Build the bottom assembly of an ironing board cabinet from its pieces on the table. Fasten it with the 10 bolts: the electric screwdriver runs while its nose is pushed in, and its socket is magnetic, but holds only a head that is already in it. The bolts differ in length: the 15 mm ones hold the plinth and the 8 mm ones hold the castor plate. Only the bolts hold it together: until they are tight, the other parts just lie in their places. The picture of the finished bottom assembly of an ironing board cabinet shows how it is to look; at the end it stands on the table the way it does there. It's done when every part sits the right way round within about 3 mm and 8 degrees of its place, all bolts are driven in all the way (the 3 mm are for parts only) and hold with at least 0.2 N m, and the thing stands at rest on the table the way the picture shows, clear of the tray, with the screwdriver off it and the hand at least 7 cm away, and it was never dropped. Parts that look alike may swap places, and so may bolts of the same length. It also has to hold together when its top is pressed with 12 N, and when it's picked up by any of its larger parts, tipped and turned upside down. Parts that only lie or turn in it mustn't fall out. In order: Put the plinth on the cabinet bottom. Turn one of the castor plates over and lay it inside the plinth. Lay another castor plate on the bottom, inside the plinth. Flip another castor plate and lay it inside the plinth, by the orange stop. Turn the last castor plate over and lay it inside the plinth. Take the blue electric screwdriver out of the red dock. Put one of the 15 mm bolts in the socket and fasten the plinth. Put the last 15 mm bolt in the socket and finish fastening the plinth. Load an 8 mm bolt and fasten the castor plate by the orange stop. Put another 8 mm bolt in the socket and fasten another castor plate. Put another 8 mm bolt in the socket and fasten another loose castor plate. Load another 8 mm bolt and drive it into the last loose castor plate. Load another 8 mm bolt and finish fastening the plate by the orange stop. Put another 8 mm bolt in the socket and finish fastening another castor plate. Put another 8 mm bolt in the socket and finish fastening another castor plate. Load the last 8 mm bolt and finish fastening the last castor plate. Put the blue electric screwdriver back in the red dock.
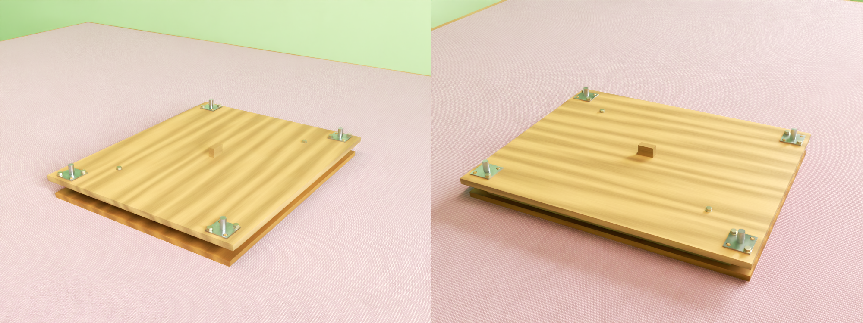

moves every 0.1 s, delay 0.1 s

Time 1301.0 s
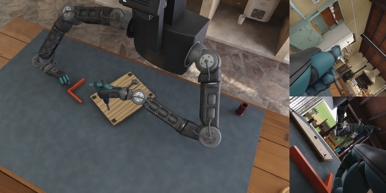C557 R379781449539575447577442475000t518538606i520551608m507544567r490541560e394705521 L440707409435494576576506565000t555400578i522467564m505468567r489470565e569734350

R525494472488485501500
R526494473488485502500
R526494473487486502500
R527495472487486502500
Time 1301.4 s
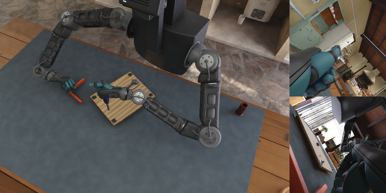C557 R390778437550566444581441502000t518538606i520551608m507544567r490541560e392709514 L440707409435494576576506565000t555400578i522467564m505468567r489470565e568734350

R527495472487486502500
R528494472487486501500
R528494474487486501500
R527494475487486501500
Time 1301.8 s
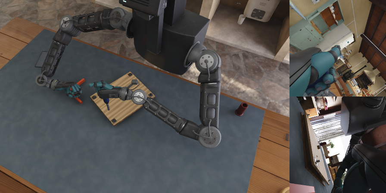C557 R402776426560557443579447530000t518538606i520551608m507544567r490541560e392713507 L440707409435494576576506565000t555400578i522467564m505468567r489470565e568734350

R527494475486486501500
R528494475486487501500
R529493475486487501500e501507476
R529492475486487501500
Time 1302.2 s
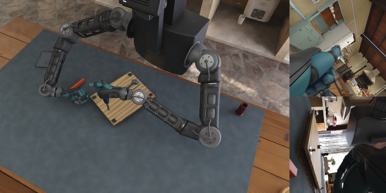C557 R414773415570547446572456554000t518538606i520551608m507544567r490541560e392718497 L440707409435494576576506565000t555400578i522467564m505468567r489470565e568734350

R528492475486487500500
R528493476486487499500
R528494477485488499500
R528494477485488499500
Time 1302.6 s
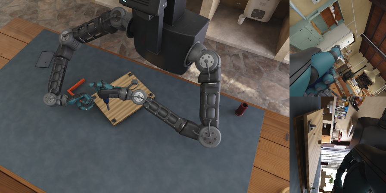C557 R426769405579537452559470574000t518538606i520551608m507544567r490541560e393721486 L440707409435494576576506565000t555400578i522467564m505468567r489470565e568734350

R528493477485488499500
R527492478485488499500
R527492479486488499500
R525493486489491499500
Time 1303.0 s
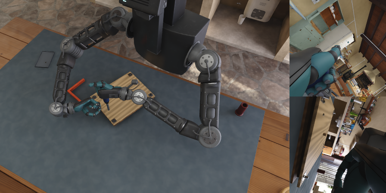C557 R438766396588526459545487588000t518538606i520551608m507544567r490541560e396725475 L440707409435494576576506565000t555400578i522467564m505468567r489470565e568734350

R522493493493494499500
R516493500
R512493503499499500500
R507494503
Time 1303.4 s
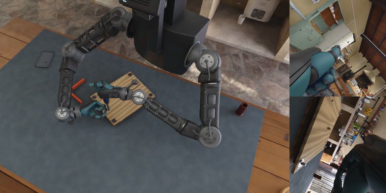C557 R447763393592520466536497593000t518538606i520551608m507544567r490541560e398726469 L440707409435494576576506565000t555400578i522467564m505468567r489470565e568734350

hold
hold
R500500500
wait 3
Rt500502499
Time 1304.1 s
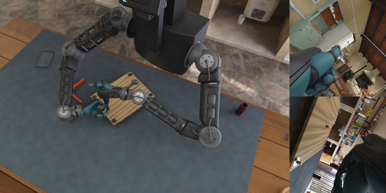C557 R449761393592520466536497593000t518538606i520551608m507544567r490541560e398726471 L440707409435494576576506565000t555400578i522467564m505468567r489470565e568734350

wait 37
L499499500499498499500
L498499498499493499500
L497499497500488500500
L497499496500485500500m501497494
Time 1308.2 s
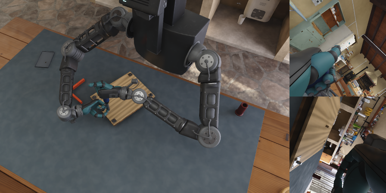C557 R449761393592520466536497593000t518538606i520551608m507544567r490541560e398726471 L440707408432495573573506568000t555400578i522467564m505468567r489470565e568735351

L496499497500485500500
L496499496499485500500
L496499496499485500500m500497494e489518519
L496498496500485500500
